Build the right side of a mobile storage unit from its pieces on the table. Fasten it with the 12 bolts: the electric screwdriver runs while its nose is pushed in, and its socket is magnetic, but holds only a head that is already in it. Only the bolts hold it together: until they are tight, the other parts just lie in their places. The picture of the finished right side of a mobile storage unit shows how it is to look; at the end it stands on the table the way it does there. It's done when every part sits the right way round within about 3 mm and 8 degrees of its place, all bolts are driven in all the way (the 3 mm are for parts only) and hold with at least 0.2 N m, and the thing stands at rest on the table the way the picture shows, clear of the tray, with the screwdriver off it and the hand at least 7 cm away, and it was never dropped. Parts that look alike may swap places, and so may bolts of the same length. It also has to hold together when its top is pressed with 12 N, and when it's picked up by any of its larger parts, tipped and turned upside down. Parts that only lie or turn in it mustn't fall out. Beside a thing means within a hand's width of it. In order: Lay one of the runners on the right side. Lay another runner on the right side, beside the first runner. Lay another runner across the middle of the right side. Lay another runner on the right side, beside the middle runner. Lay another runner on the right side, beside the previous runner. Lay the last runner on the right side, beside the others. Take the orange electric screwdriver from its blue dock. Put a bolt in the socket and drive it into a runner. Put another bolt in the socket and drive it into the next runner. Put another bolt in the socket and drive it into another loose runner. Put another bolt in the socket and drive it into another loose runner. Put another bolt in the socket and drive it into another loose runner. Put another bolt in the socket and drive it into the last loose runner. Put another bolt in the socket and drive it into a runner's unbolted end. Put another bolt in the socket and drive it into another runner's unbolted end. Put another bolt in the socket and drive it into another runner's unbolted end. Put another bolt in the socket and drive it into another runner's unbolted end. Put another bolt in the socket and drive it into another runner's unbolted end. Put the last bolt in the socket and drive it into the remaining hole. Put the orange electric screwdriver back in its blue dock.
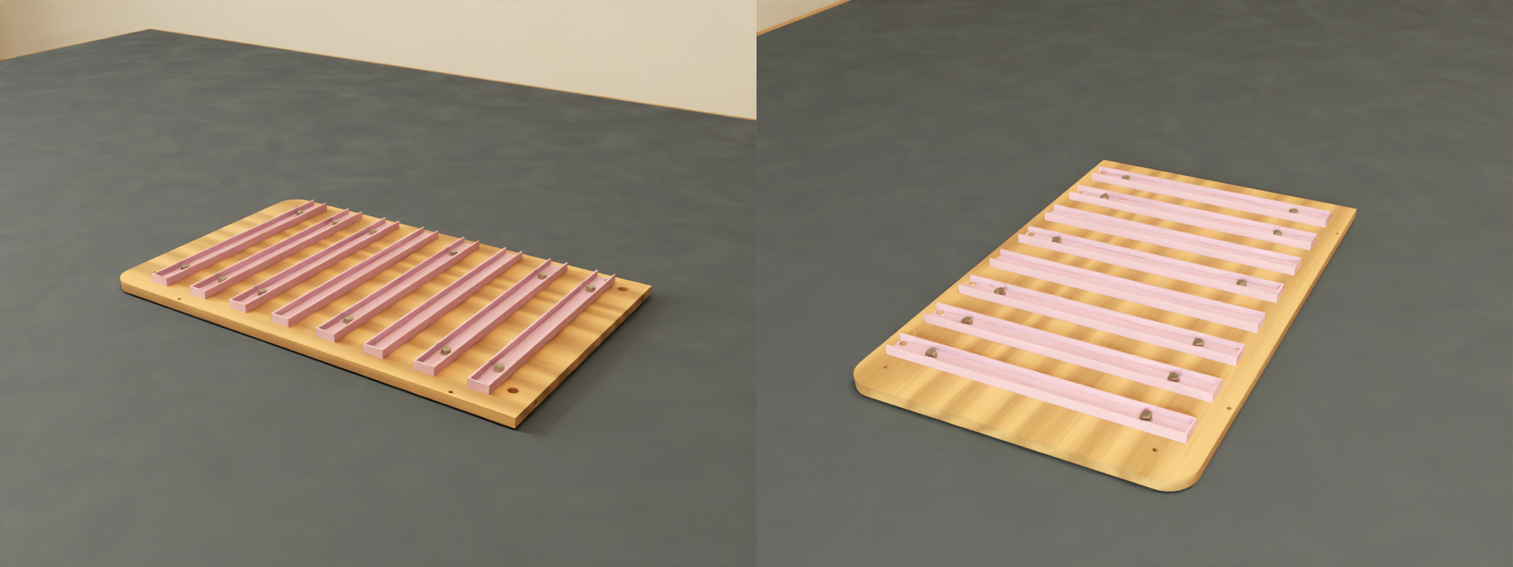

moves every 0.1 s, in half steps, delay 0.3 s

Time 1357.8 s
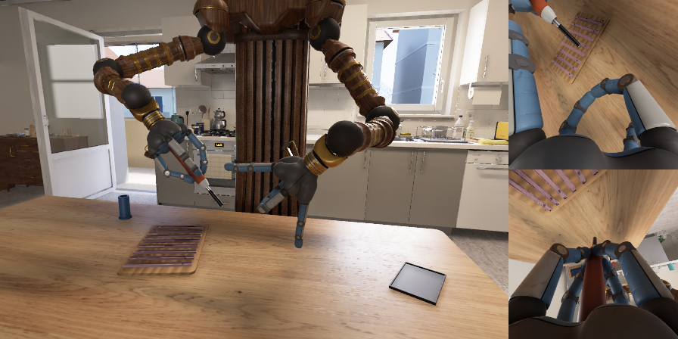C511 R457548458554583485582452531020t500480679i520492678m508520676r482507676e355458545 L513565432438574528531490595000t500508662i642500662m500492662r359500662e614506501

R497522552505492535500e521460442 L594504478492500479500t500505500m500494500
R495522552507492535500 L592500476492500479500i501500499m500497500e535468493
R493522552507490537500 L590500478492498477500t500504500m500496500
R493524552507490535500 L590502478492498477500
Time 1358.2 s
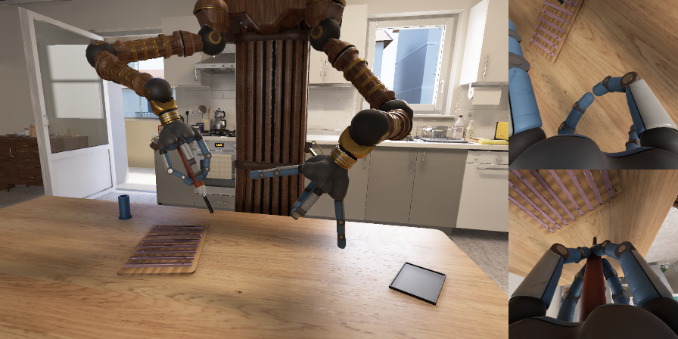C511 R455553468534594490590472534020t500480679i520492678m508520676r482507676e357448535 L532566428449583523528491596006t500513663i645500658m500487663r355500658e624502502

R496526550507492533500 L590504480492500477500t500502500m500498500e531472495
R496524544506494529500r536491473 L590502480490498479500t500502500m500498500
R500522526504496518500 L590502478490498479500
R501518510 L590502478492498477500m500498500e525470494
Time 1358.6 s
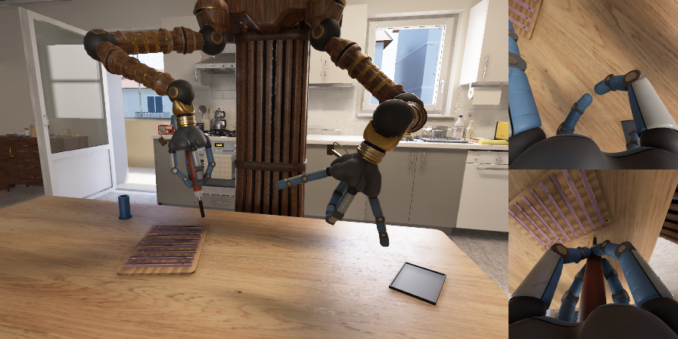C511 R453560480506600496592497540020t500480679i520492678m508520676r482507676e364444523 L556568422465592516526493596014t500517663i646500658m500483663r354500658e632496502

R500510504 L590502476492498477500m500499500
L588502478490498479500t500501500m500499500
L588502480490498479500e522474500
L586502483492498479500
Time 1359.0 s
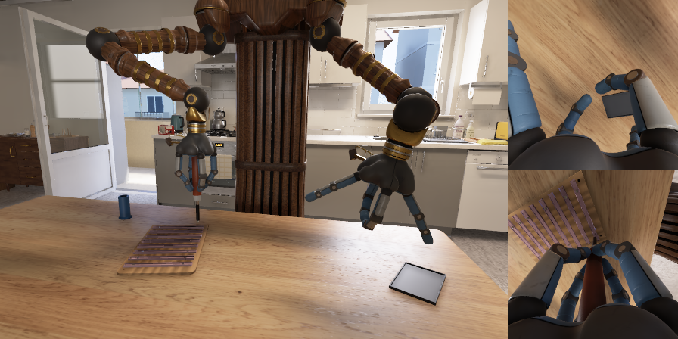C511 R452564483497600498591503541020t500480679i520492678m508520676r482507676e368446519 L577569416480598509523496597018t500519663i646500658m500481663r354500658e638490503

L573500486494498481500
L557502489493500485500
L539500493495500490500
L520496498497500494500
